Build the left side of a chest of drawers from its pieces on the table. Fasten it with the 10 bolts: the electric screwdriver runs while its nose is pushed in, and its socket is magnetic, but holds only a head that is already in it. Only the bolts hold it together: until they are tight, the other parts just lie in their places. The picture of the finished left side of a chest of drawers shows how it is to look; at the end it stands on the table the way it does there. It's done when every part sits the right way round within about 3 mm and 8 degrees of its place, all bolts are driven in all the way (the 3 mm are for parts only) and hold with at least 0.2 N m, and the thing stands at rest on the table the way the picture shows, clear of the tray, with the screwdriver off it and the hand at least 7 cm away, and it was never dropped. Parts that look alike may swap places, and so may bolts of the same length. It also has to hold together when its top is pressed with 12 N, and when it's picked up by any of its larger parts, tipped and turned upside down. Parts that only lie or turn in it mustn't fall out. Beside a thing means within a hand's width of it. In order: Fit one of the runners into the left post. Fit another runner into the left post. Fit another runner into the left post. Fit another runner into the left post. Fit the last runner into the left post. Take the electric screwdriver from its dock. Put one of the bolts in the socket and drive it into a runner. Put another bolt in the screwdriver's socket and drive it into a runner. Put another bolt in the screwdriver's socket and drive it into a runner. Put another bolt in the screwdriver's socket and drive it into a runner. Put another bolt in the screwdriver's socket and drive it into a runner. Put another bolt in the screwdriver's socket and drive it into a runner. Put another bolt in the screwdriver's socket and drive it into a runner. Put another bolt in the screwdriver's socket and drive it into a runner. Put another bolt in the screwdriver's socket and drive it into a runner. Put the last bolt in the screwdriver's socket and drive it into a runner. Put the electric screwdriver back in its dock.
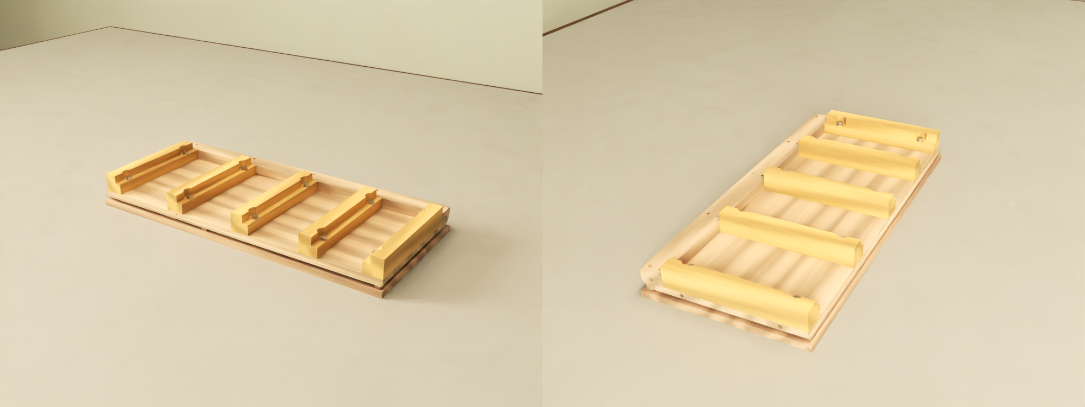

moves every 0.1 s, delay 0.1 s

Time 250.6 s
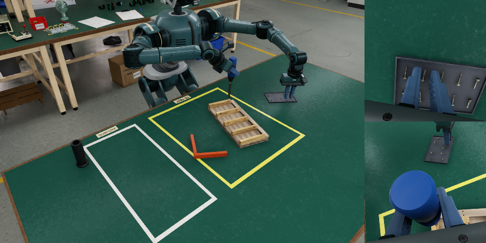C537 R562646544568564536547500412035e451611511 L636687553499600501400499503014e612622623

R500503500 L500503500
R499506500 L501505500
R499505500 L501506501
R500502500 L500505501e500498500
R500501500 L499504501
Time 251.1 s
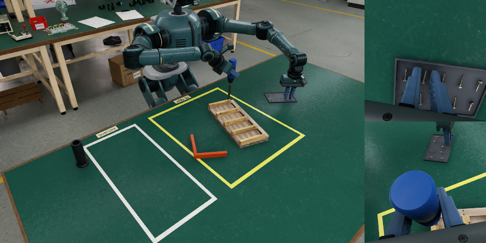C537 R562648544568564536547500412035e451611510 L636690553499600501400499503014e612623623

R500501500 L499503500
R500503500 L500503500
R499503500 L501501500
R499505500
R500506499
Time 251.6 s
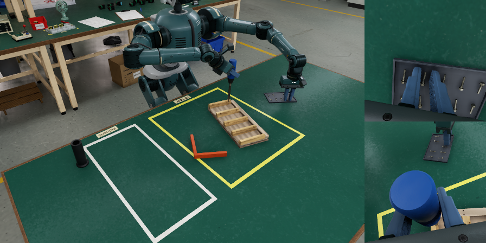C537 R562649544568564536547499412035e451611510 L636691553499600501400499503014e612623623

hold
R500505500
hold
hold
R500499500
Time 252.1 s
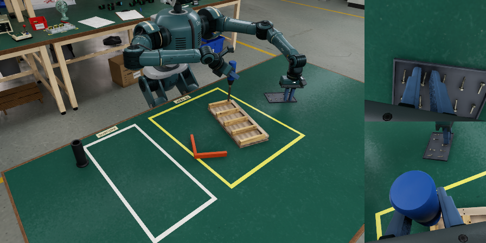C537 R562651544568564536547499412035e451612510 L636691553499600501400499503014e612623623

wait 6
L500500500500500499486
R500501500
R501503500 L500501500
R500504500
R500505500
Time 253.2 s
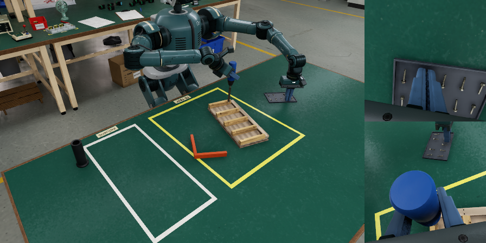C537 R562652544568564536547499412035e451612510 L636691553500600501400500503002e612623623

R500507501
R500507501
hold
hold
hold
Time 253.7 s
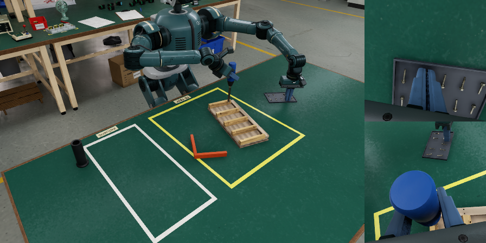C537 R562652544568564535547499412035e451613510 L636691553500600501400500503002e612623623

L500500500
L500497499
L500491499
R500505501 L500483499500500501500
L498478499499497502500
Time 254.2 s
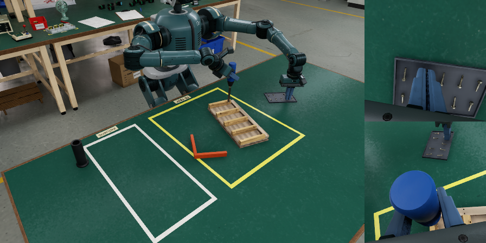C537 R562653544568564535547499412035e451613510 L636688553500600501400500503002e612622623

L493476496497489504500
L486476493495481508500
L479480490494472513500
R500505500 L474483488493465517500
L472484487494462519500
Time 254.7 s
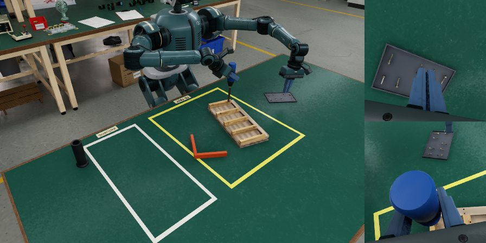C537 R562653544568564535547499412035e451613510 L629676549486599491406484469002e613617627

L471484487495460522500
L471485486497461525500
L471487486500462527500
L471488486502464529500e504504511
Re501501500 L472489487503466531500
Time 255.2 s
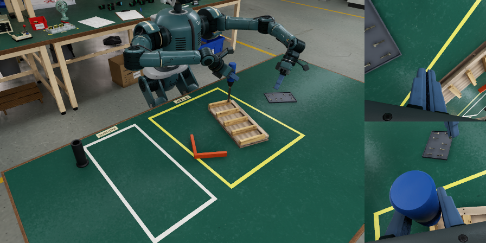C537 R562653544568564536547499412035e451612510 L612667542457583463475450417002e617619636

L472490487505468532500e503508510
Re500505500 L471492488508470534500
L470490487509472536500e502508507
L473493488510475535500
R500504500 L477492489509479532500
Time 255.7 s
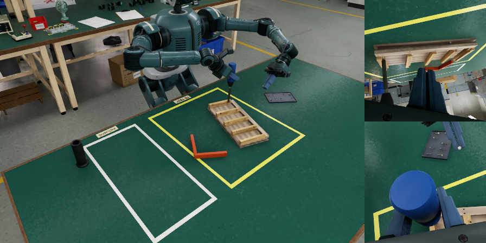C537 R562653544568564536547499412035e451614510 L597662535439555444552474418002e618625640

L481495491508485527500
R501505500 L488497494506490519500
L493498496503495511500
R500505501 L497500499501498505500
hold
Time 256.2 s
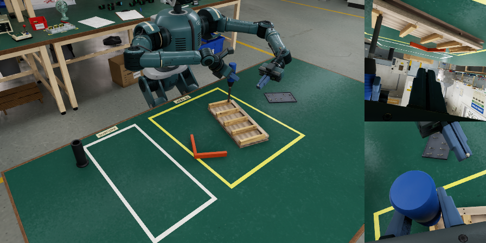C537 R562653544568564536547499412035e451613510 L590661533434541437569500428002e618628641

R500504500
hold
hold
R500505500
hold
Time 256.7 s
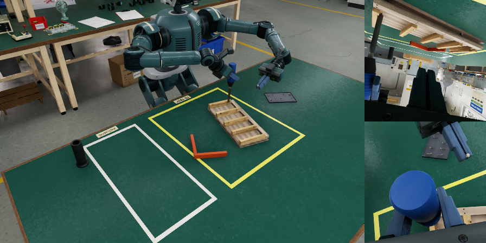C537 R562653544568564536547499412035e451614510 L590661533434541437569501428002e618628641

hold
R500505500
hold
hold
hold
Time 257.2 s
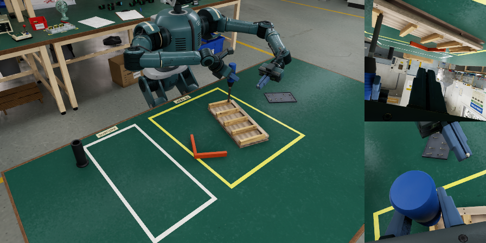C537 R562653544568564536547499412035e451614510 L590661533434541437569501428002e618628641

R500505500
hold
hold
R500505501
hold
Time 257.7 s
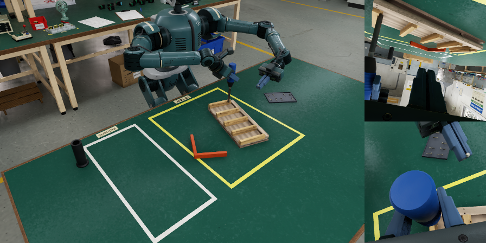C537 R562654544568564536547499412035e451614510 L590661533434541437569500428002e618628641

R500505500
hold
R500505500
hold
R500506500
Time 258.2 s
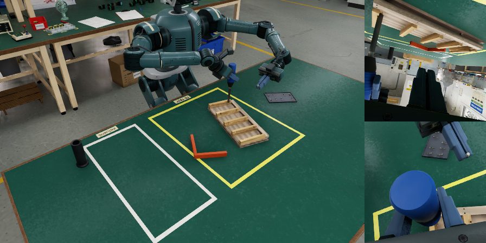C537 R562654544568564536547499412035e451614510 L590661533434541437569500428002e618628641

hold
R500505500
hold
hold
hold
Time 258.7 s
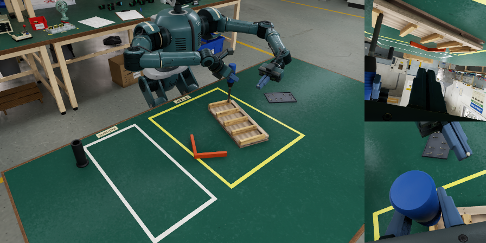C537 R562654544568564536547499412035e451614510 L590661533434541437569500428002e618628641

hold
hold
hold
hold
hold
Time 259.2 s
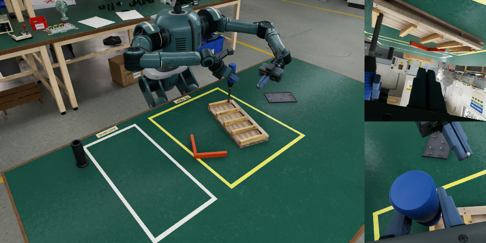C537 R562654544568564536547499412035e451614510 L590661533434541437569500428002e618628641

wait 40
R500504500
R500501500
R500498500
R501499496503500502500
R503500491507500503500
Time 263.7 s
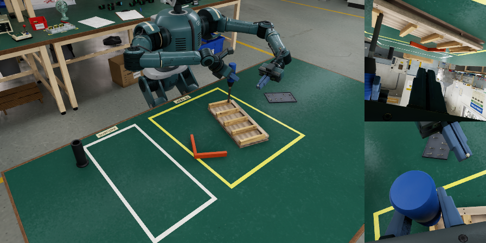C537 R562653544568564536547499412035e451614510 L590661533434541437569501428002e618628641

R504501489509500504500
R504501489509500504500
R504502490509500504500
R504503489509500503500
R504503489509500503500
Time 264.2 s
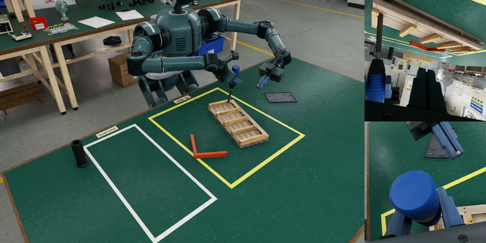C537 R564653538563561548547519414035e455620509 L590661533434541437569501428002e618628641

R504503489509501504500
R505504490508501504500
R504504491508500503500
R502501494505500502500
R501498499
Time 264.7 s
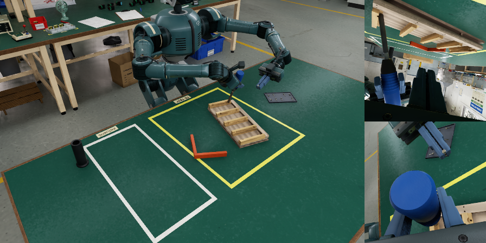C537 R566654533560556557545535418035e459624510 L590661533434541437569501428002e618628641

R500495500
R500491499
R502484498500501499500
R504478498500502499500e501487500
R509470496499505497500 Le500500499
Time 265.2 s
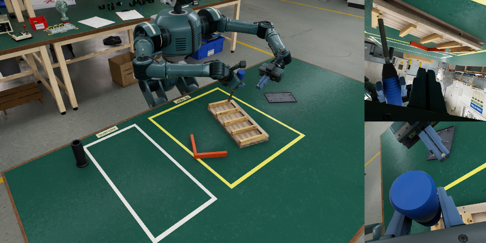C537 R567650532560556557544536418035e460621510 L590661533434541437569501428002e618628641

R514462493497508494500e500481501
R517459492497511493500
R520454492496513491500
R521460492496514490500
R521465492496514490500
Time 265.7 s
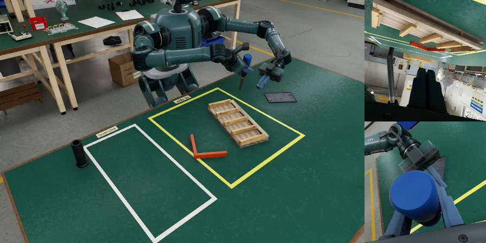C537 R576628528577550540531526409035e460610511 L590661533434541437569501428002e618628641

R518475494496512492500
R515485496497510493500
R511497498498507495500
R507504500
R504506501500501499500
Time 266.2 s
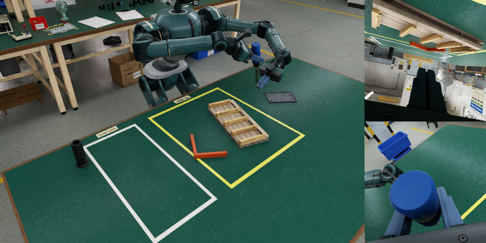C537 R585620525588542523517518403035e461605512 L590661533434541437569501428002e618628641

R502506501
R501505502
R501504502 L500499500
R501504501
R500503501
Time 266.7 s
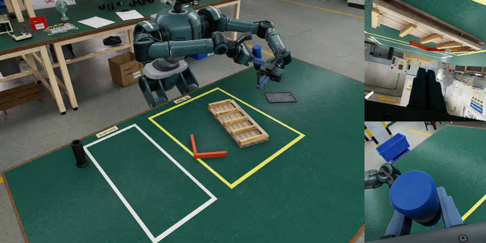C537 R586623526589541522516517403035e462606512 L590661533434541437569501428002e618628641

hold
hold
R500500500
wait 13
R499500500
R499501499
R499501498
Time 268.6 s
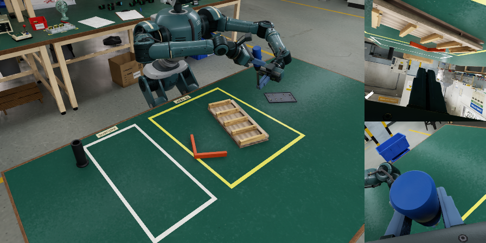C537 R586624526589541522516517403035e462606512 L590661533434541437569501428002e618628641

hold
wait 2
R500500500
R500501501
R501502502
R502504502
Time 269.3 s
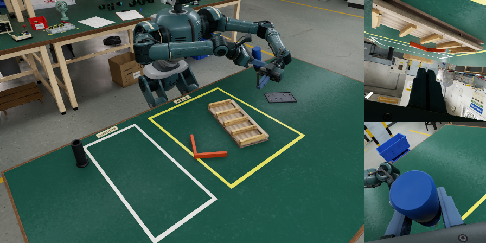C537 R586624526589541522516518403035e462607512 L590661533434541437569501428002e618628641

R502505502
R502507502
R502506502
R502505502
L499496499
